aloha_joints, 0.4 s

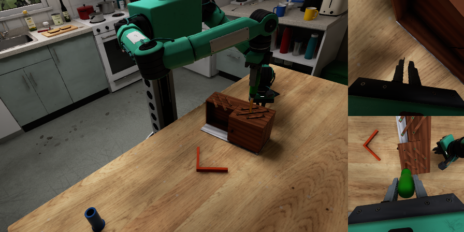R joints 93 23 -82 88 -87 99 -127, 620 -59 1111, 0 0 -100, -21 98 0, 34. L joints 40 31 -55 100 48 -85 3, 576 117 818, 16 -18 -97, -76 -65 0, 12. Torso joints 679. Base. Camera 1002 -740 1544, -63 47 -61, 65 75 -10
[0.698, 0.534, -0.967, 1.751, 0.845, -1.489, 0.058, 0.10, 1.631, 0.395, -1.440, 1.534, -1.520, 1.723, -2.209, 0.31, 0.679, 0.000, 0.000, 0.000]

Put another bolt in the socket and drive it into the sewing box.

[0.687, 0.526, -0.974, 1.728, 0.833, -1.467, 0.050, 0.10, 1.632, 0.395, -1.439, 1.534, -1.520, 1.723, -2.208, 0.00, 0.679, 0.000, 0.000, 0.000]
